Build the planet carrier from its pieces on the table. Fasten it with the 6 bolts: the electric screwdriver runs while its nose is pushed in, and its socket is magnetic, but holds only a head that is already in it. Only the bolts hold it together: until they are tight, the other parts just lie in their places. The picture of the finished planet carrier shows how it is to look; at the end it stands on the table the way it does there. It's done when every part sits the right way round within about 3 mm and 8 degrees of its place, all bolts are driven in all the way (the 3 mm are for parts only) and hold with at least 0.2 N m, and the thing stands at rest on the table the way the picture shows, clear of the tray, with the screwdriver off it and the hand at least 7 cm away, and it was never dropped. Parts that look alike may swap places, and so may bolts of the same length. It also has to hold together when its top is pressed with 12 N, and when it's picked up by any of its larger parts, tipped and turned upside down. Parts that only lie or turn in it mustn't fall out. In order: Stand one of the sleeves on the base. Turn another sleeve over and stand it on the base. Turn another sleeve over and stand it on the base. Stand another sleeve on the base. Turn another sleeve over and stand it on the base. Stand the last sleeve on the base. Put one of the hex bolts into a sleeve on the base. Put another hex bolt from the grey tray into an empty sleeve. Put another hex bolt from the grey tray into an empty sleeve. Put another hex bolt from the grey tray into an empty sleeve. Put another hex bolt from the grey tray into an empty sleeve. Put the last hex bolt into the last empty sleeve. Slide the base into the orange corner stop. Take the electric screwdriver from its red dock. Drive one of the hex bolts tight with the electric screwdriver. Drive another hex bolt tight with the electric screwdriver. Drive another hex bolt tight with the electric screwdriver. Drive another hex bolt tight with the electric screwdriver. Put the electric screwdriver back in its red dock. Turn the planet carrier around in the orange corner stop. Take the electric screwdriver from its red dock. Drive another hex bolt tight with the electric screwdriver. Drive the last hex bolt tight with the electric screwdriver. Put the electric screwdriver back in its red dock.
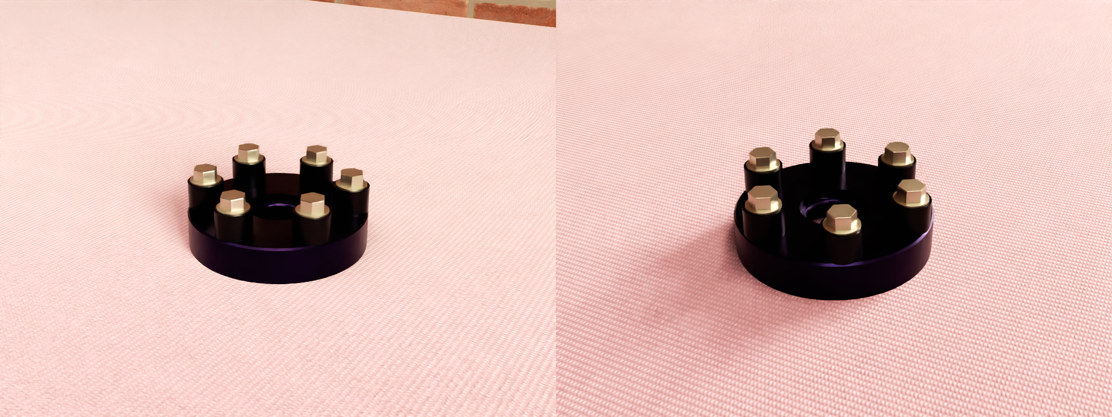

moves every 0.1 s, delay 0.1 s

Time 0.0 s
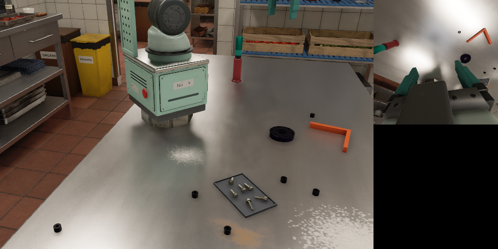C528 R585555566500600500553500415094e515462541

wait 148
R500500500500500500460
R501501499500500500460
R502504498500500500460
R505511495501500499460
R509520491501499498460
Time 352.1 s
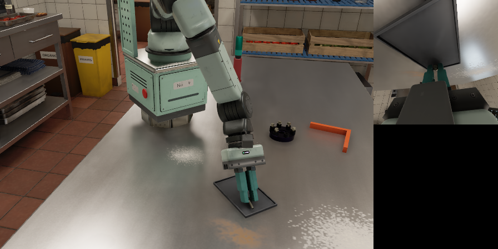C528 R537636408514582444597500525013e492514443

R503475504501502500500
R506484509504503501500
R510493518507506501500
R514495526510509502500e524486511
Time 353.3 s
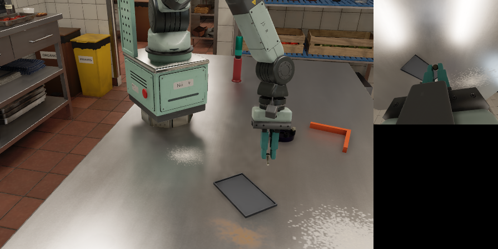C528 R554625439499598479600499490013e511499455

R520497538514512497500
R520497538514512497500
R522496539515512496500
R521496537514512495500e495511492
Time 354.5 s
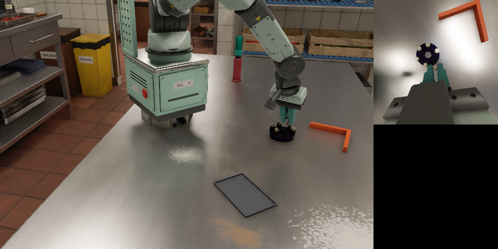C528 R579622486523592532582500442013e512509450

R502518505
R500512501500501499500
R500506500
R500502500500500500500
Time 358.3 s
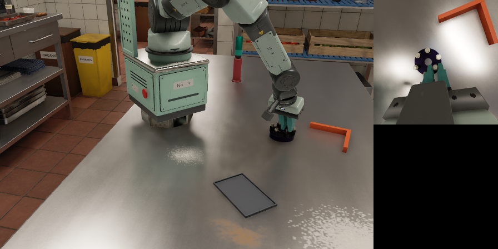C528 R581630489527590534579500439013e516515449

R500501500506500496500
R499500500509500493500
R499500499511500491500
R499500498513500490500
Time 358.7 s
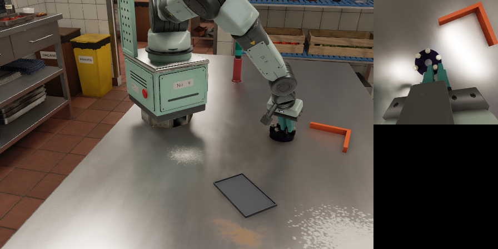C528 R580630489533584543579500439013e504527441

R498501497513500491500
R498501497511500492500
R499502498507500494500
R500502500
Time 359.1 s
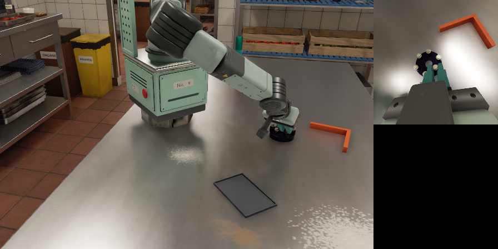C528 R580630488543571556579500439013e488546437

hold
R500501500
hold
hold
hold
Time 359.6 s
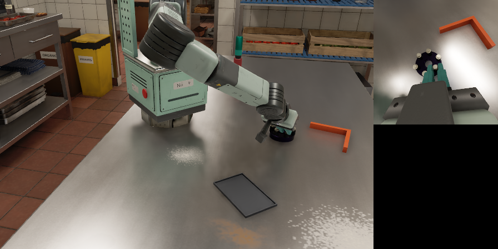C528 R580631488543570557580500439013e487547437

Re507489501
hold
R500501500
R500503500
R500505500
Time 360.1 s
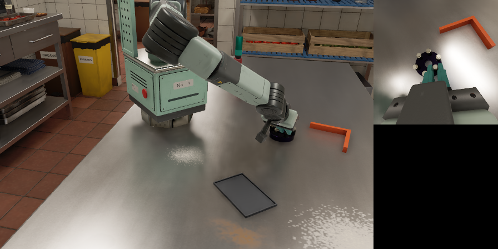C528 R580631488543570557580500439013e489545437

R500505500
R500505501
R500505500
R500504500
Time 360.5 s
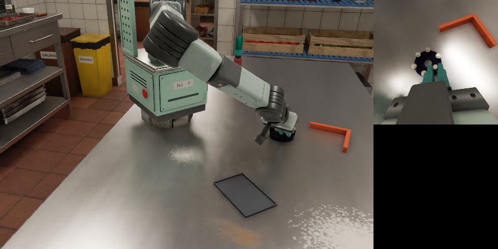C528 R580633488543570557580500439013e490546437

hold
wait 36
R499500501500500500515
R499500501500500500508
hold
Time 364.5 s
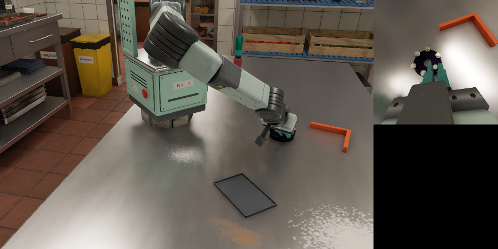C528 R580634488544570557580500439013e490547437

hold
R500496499
R501489499
R501480500
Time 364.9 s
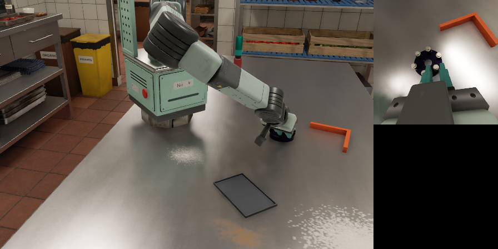C528 R579634488544570557580500439021e489546437

R501472500
R500475501498501502500
R499487502496503504500
R499496504493504506540
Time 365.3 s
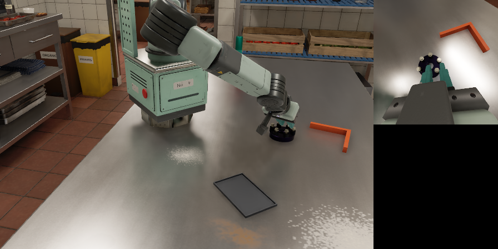C528 R580624488543571556579500439021e489537437

R499500504490506509540
R498500506488507511540
R497500506487508512540
R498500506486508513540
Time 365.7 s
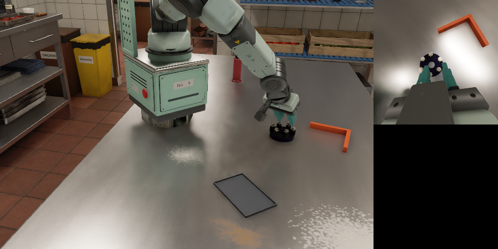C528 R579623491537584540573500432047e511509449

R498500506487508513540
R498500506488508513500
R498501506488508514500
R498501505488508515500
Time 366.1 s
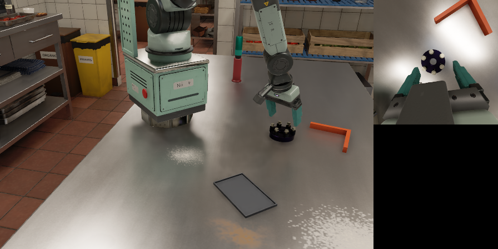C528 R578623493523595520564500423094e534492475

R499500505489508515500
R499502505490507513500
R499507505492506511500
R499510503495504507500
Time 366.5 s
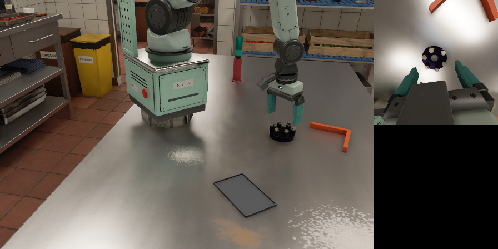C528 R578624495506600503555500416094e546490494

R499509502498502504500
R499506501
hold
hold
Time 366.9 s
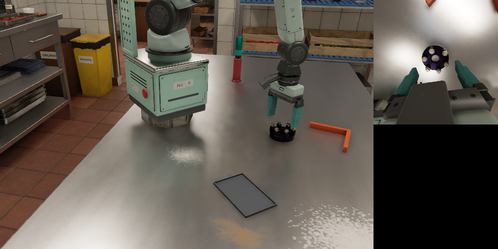C528 R577627496500600500553500415094e549492496

R500500500
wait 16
R500501500
R500503500
R500508500
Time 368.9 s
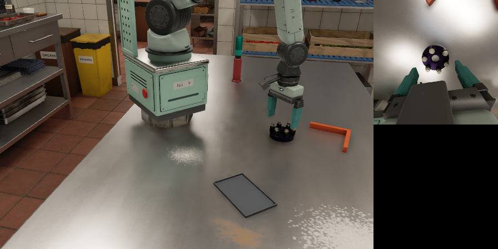C528 R577628496500600500553500415094e550492496

R500514500
R500519499
R500521499
R500520500499499500500
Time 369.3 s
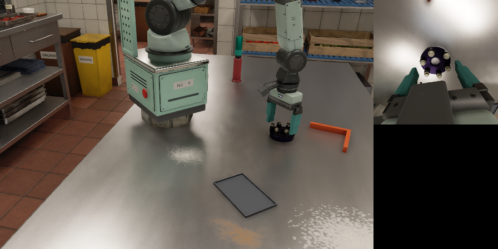C528 R577635496500600500553500415094e554498496

R500517500
R500513500500500500500
R500507500
R500503500
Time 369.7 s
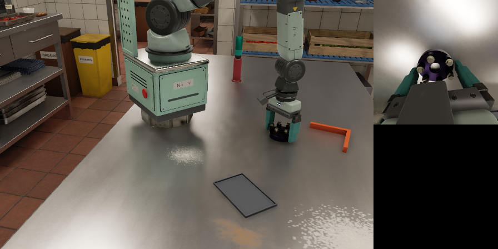C528 R577641496500600500553500415094e557503497

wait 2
R500500500500500500460
R500500500500500500460
R500500500500500500460
hold
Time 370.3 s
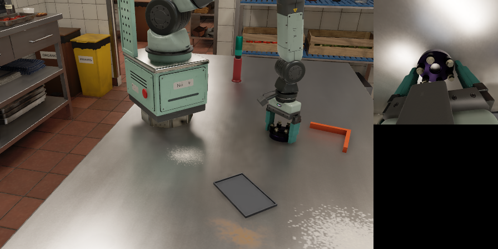C528 R577641496500600500553500415093e558503497

R500500500500500500490
R500500500500500500490
R500500500500500500490
hold
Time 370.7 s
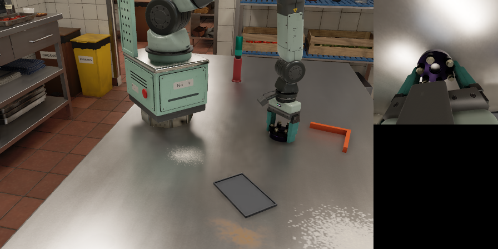C528 R577641496500600500553500415083e558503497

hold
hold
hold
hold
hold
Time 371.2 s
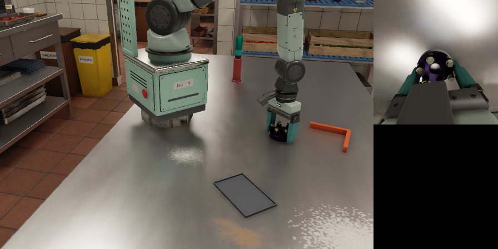C528 R577641496500600500553500415083e558503497

hold
hold
hold
hold
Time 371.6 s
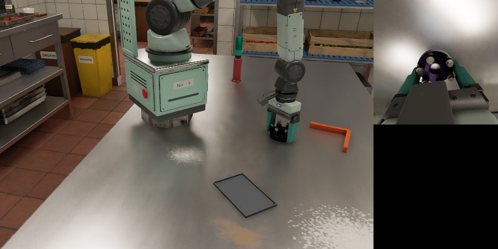C528 R577641496500600500553500415083e558503497

hold
hold
hold
R500499500
